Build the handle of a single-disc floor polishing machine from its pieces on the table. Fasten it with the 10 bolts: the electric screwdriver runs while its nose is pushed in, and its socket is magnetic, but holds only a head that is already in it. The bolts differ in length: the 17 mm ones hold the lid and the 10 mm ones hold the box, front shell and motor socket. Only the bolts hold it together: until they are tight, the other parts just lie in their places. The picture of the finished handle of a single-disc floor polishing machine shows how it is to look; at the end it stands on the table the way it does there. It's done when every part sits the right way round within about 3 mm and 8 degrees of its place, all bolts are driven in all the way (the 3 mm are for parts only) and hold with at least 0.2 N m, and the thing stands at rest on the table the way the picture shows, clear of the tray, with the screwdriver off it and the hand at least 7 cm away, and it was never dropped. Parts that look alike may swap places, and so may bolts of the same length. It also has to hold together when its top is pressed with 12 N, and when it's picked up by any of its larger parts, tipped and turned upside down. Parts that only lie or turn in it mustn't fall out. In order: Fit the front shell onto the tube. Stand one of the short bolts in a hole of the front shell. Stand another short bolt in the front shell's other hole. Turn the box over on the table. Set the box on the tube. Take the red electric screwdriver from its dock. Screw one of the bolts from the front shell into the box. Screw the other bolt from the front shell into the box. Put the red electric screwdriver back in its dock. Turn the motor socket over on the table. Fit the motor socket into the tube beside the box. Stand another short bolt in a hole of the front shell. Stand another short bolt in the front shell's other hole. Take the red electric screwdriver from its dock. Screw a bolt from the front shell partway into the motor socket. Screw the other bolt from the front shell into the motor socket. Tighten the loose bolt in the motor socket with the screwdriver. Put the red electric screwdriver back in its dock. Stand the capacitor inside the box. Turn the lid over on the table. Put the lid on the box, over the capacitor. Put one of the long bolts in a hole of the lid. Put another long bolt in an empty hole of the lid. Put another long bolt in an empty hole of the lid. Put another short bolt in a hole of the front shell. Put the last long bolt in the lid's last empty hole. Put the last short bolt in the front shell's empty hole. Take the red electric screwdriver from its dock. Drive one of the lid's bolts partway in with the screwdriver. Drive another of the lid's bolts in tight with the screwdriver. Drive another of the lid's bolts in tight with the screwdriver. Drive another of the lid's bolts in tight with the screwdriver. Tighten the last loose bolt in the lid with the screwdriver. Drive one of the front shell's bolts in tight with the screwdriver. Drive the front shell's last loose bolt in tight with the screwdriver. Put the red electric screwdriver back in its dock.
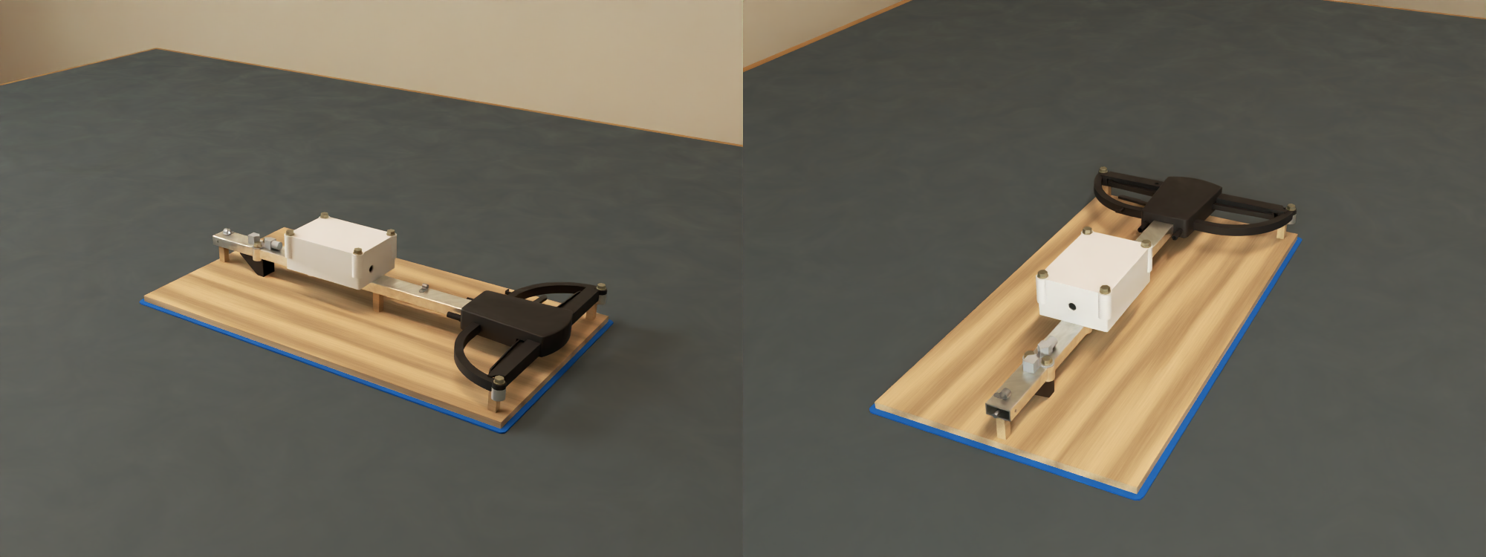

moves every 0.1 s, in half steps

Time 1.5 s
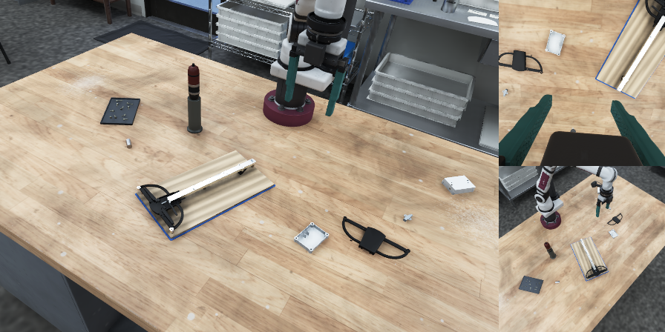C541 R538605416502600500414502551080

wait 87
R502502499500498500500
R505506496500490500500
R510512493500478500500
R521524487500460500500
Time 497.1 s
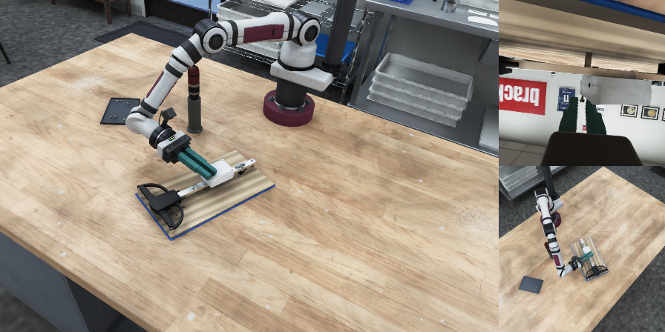C541 R492656416578516440561500579015

hold
hold
R500496500
R500492500
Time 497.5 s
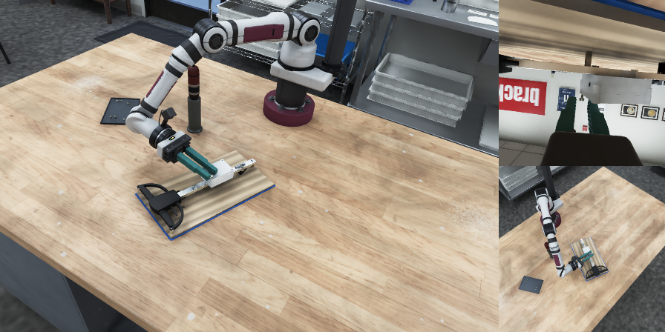C541 R492656416578516440561500579015

R500490500
R500486500
R500482500
R500478500498500501495
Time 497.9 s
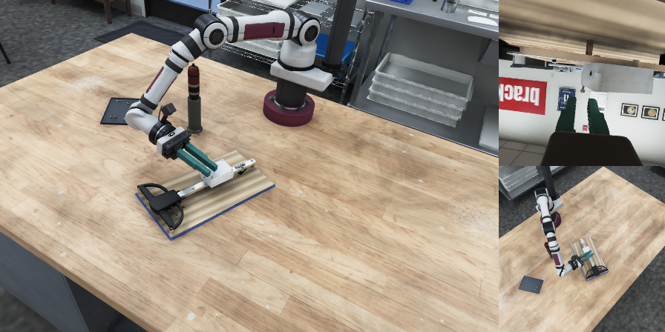C541 R492652416578516439561500579015

R500476500
R494474506504502501500
R479482528522506497500
R463492550539510492500
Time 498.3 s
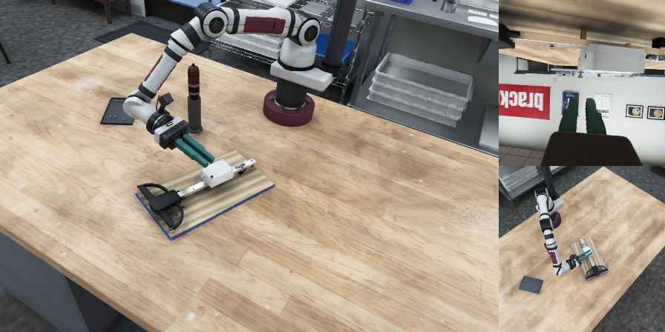C541 R489648420576521439564491576010

R449504569553516489500
R438514583561522489500
R433518587566528489500
R431518587568530489500
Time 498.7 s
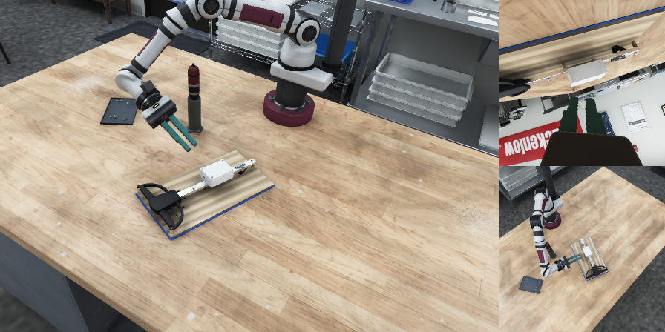C541 R476650436568542440573457552010

R429518588567532491500
R430518590565536494500
R432518589563540494500
R434518588561542495500
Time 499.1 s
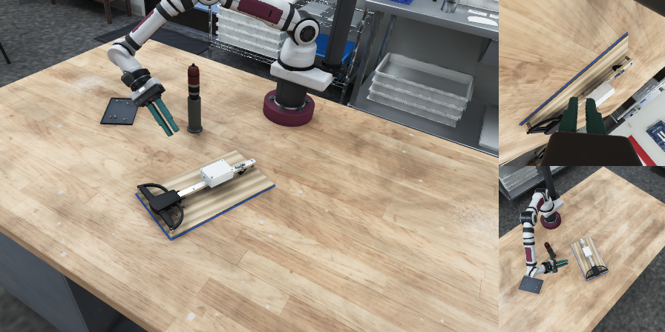C541 R461654453555564447578438507010

R431518587560544498500
R429518588559546500500
R427518588555548501500
R427518586553552502500
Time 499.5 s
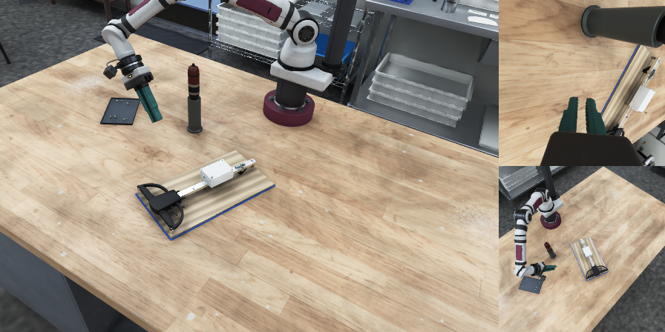C541 R446658471540582460571444457010

R427518586552554504500
R429518586549556508500
R429518588547558508500
R429520588545558511500
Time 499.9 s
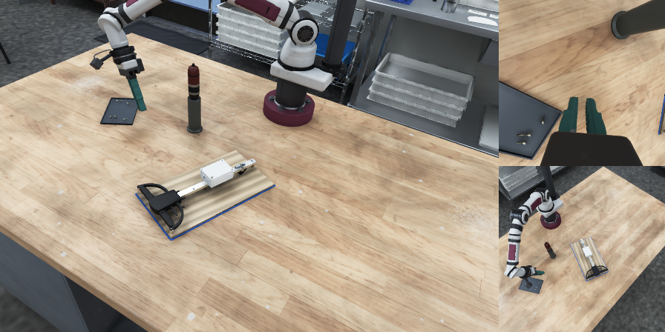C541 R431662488524594477546468417010

R427520588542560514500
R429518588538560515500
R436514583533556517500
R446514574528550516500
